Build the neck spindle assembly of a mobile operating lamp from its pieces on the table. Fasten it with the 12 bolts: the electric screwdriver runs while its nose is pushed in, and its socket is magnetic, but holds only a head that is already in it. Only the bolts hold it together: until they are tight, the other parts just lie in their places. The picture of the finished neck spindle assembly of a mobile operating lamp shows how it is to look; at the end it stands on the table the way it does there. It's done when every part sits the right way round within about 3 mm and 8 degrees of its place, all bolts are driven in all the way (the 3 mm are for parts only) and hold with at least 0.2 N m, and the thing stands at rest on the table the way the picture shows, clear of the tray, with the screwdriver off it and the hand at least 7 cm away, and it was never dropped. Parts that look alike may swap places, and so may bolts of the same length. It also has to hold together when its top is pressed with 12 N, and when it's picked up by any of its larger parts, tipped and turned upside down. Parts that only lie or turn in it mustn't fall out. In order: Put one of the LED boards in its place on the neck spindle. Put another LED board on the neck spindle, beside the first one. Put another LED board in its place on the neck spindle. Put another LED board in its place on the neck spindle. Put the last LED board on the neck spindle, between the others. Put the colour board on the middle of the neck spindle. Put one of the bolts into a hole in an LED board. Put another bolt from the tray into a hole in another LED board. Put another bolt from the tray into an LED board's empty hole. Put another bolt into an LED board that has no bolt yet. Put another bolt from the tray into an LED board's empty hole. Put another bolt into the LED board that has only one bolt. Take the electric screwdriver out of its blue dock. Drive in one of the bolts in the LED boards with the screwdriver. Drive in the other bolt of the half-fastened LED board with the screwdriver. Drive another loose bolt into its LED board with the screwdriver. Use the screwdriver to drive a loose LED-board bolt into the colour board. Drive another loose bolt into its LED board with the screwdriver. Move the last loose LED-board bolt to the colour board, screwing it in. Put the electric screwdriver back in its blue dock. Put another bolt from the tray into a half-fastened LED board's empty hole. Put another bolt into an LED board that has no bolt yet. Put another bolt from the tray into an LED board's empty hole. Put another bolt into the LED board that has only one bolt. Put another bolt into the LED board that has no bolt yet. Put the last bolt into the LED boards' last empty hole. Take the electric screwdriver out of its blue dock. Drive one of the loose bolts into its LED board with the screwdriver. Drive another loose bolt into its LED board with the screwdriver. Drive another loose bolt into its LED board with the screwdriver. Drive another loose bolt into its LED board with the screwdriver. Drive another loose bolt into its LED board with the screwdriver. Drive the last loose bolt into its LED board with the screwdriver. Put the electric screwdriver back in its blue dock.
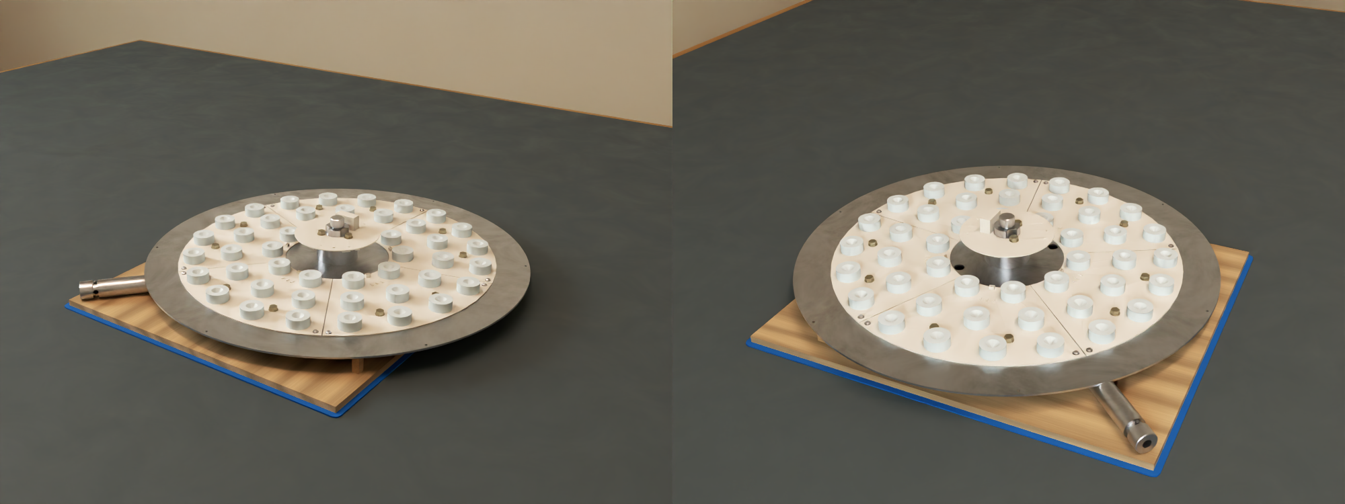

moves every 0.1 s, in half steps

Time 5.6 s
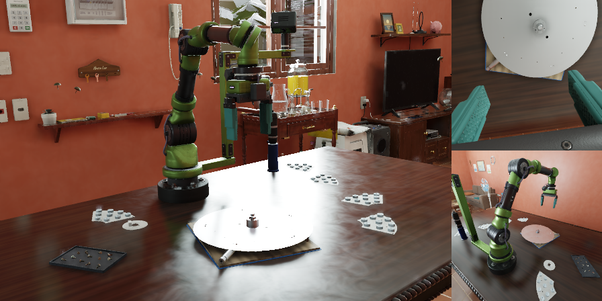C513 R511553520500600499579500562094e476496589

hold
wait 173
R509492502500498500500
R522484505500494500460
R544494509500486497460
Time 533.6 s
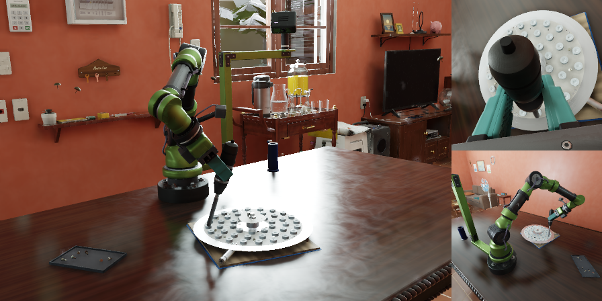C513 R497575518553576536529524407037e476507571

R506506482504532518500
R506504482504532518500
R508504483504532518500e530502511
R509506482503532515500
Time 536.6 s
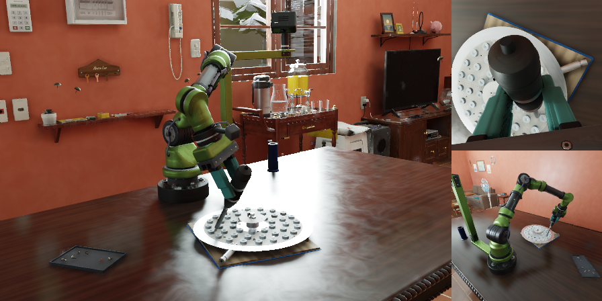C513 R503583505540592502443526422037e495510578

R498504506
R496502505
R498502503
R499502502
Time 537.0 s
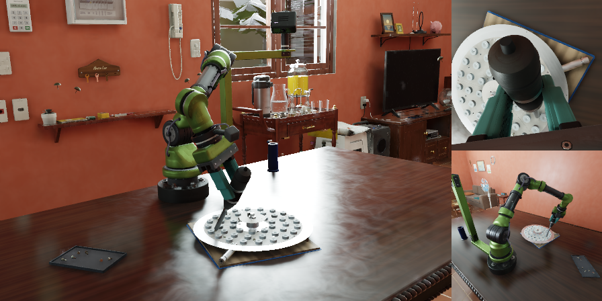C513 R502584506540592502443526422037e495509578

R498502503
R498502503
R498500503
R499500502
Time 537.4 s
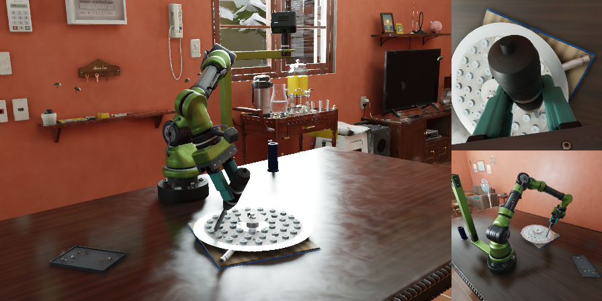C513 R502584507540592502443526422037e495509579

R499502502
R498502503
R498502503
hold
R499502502
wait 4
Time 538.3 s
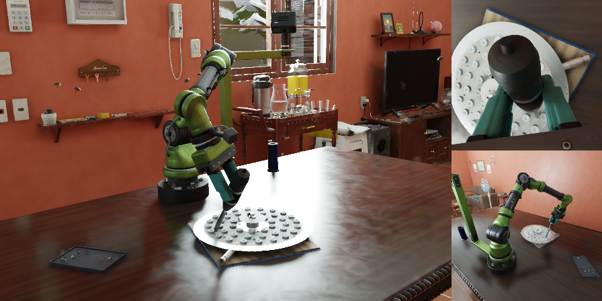C513 R502585507540592502443526422037e495509579

hold
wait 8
R500500500
hold
R501498498
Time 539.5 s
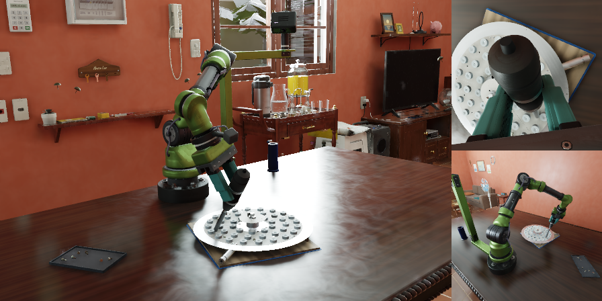C513 R502585507540592502443526422037e495509579

R501496498
R501494496
R502492494
R502492494
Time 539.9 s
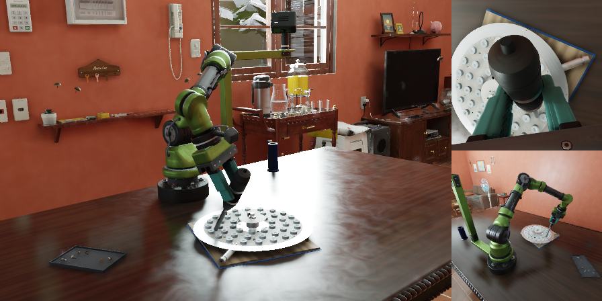C513 R502584506540592502443527422037e495510578

R502492497
R502490497
R502488494
R502486494
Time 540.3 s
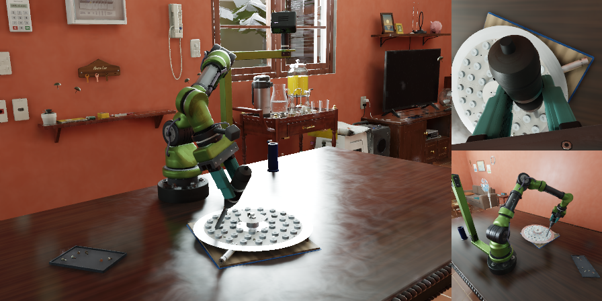C513 R503582505540592502443526422037e495510578

R504490495
R502492497
hold
R500496500
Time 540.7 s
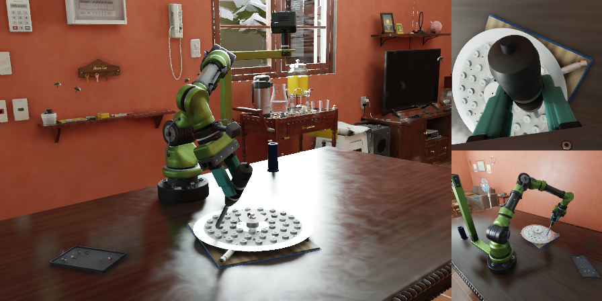C513 R503581505540592502443526422037e494510578

hold
hold
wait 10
R500496500
R498490503500496497500
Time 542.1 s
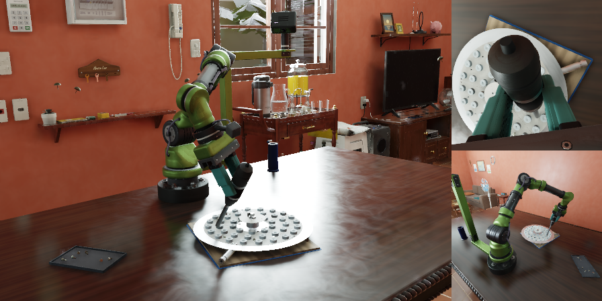C513 R503581505540592502443527422037e494510578

R497484508498488493500
R493482515497480490500
R491480521497476488500
R490482523496472486500
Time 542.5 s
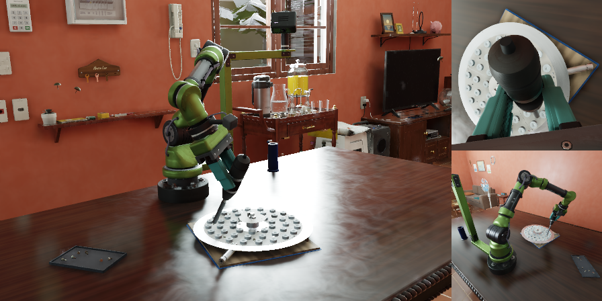C513 R502577509546588506458528414037e490507578

R490486525495470483500
R488490529494470482500
R487490530492470481500
R487490530492470481500
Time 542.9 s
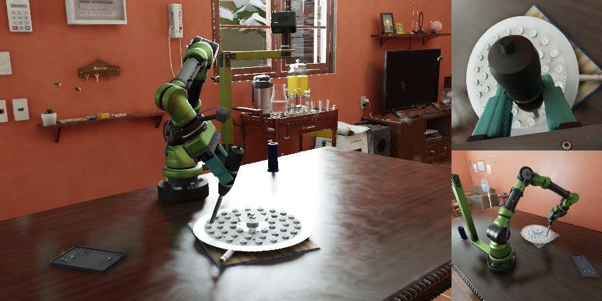C513 R499575515556582513483527405037e483503579

R487488530492470481500
R487488530490470480500
R487490530489472481500
R488490529489472479500
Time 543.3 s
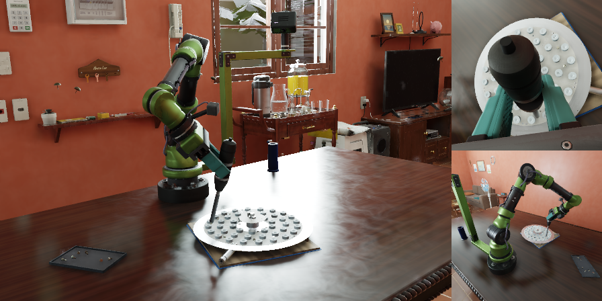C513 R496573522563575520508520402037e477501580

R487492526489472479500
R487494526489474479500
R490496525489476479500
R490498523488480480500
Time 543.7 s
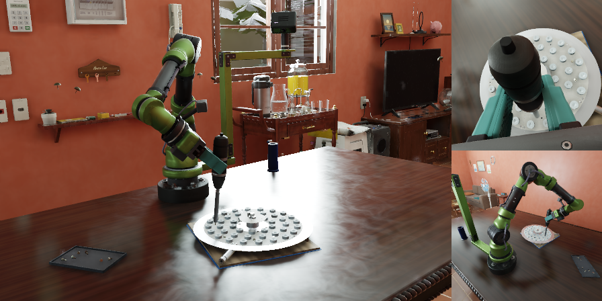C513 R494572527570566527529508405037e472500579

R491500518490484484500
R493504512494488488500
R494508508496490492500
hold
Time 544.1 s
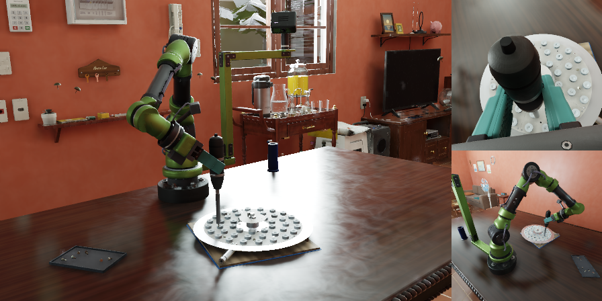C513 R492574530573562530538500407037e469501578

hold
hold
hold
hold
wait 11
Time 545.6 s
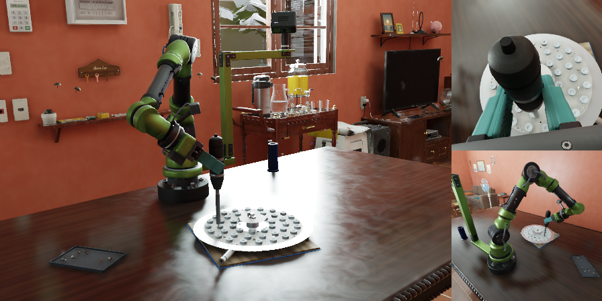C513 R492574530573562530538500407037e469501578

hold
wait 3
R498498499
R492498494
R489500489
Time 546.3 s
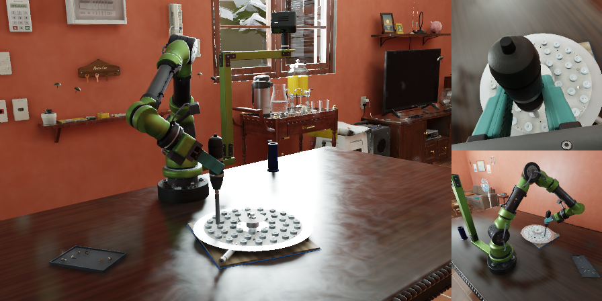C513 R492574529573562530538500407037e469501577

R490502490
R493504492
R497504495
hold
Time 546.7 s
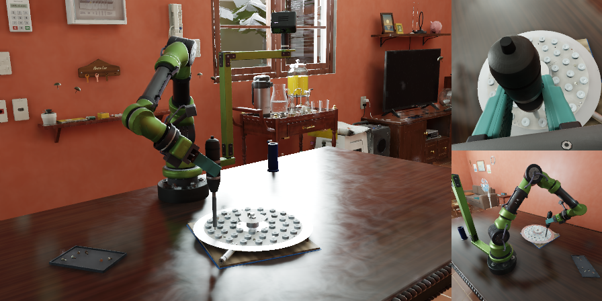C513 R490575528573562530538500407037e468502575

R500500500
R500502500
R500502500
R500502500
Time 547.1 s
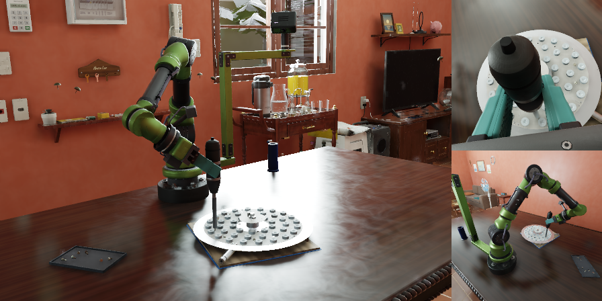C513 R490575527573562530538500407037e469502575

R500502500
R500502500
hold
hold
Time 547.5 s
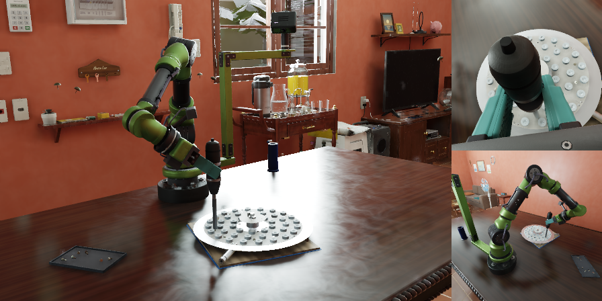C513 R490576527573562530538500407037e469503575

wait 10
R500500500
hold
R499502502
hold
R496502499
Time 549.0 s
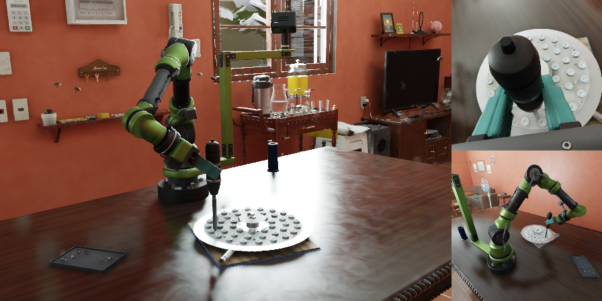C513 R490576528573562530538500407037e469503575

R494502498
R496502499500500500500
hold
R503502500
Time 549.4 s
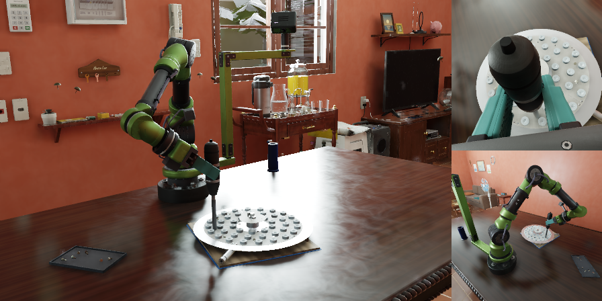C513 R490577527573561530538500407037e468503574

R510502500
R510502500
R507500501
R502500504
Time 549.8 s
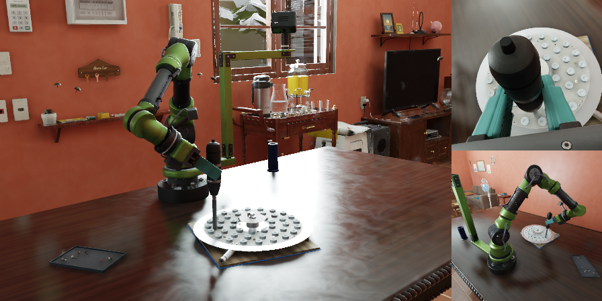C513 R490577527572563530538501407037e469503575

R495502506
R494502508
hold
R501502498
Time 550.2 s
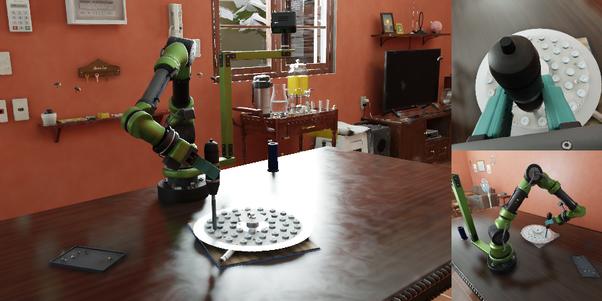C513 R490577528573562529538498407037e468502576

R503502492
R503502492
R504502495
hold
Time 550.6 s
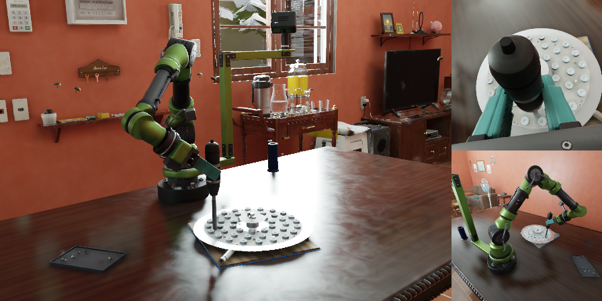C513 R490577527573562530538501407037e468503574

hold
hold
hold
hold
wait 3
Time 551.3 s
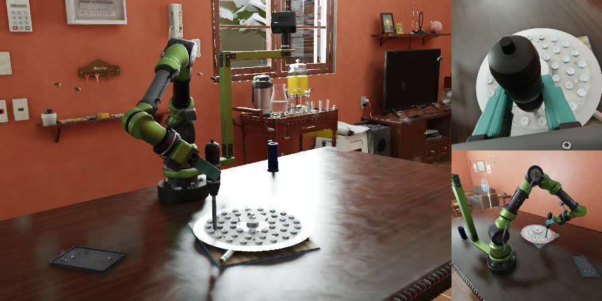C513 R490577527573562530538501407037e469503574

hold
hold
hold
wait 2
R500502503
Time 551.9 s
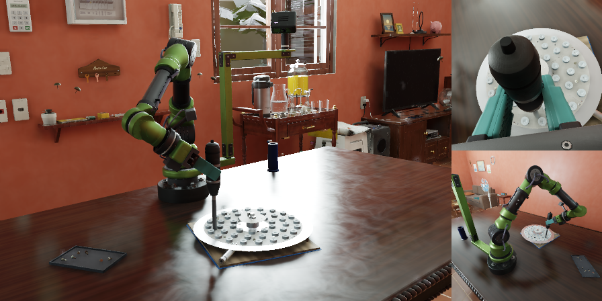C513 R490577527573562530538501407037e469503574

R499502504
R500504503
R502508501
R502508501
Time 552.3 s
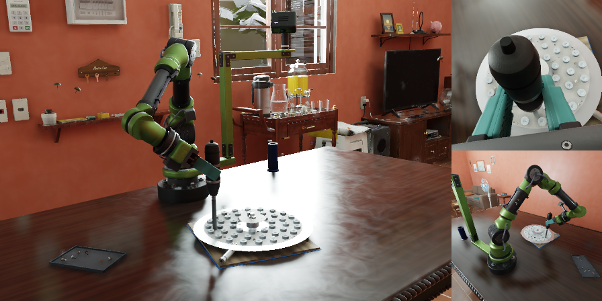C513 R490577527573562530538500407037e468503574

R502508501
hold
hold
R503506500
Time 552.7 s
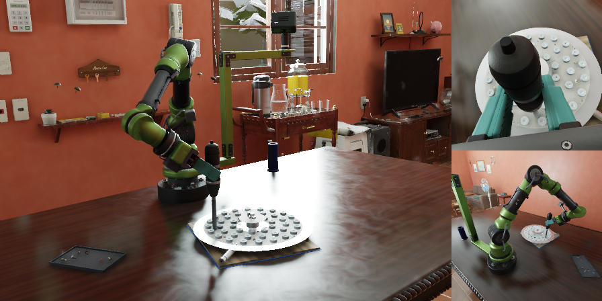C513 R490578527573562530538500407037e468503574

hold
hold
hold
hold
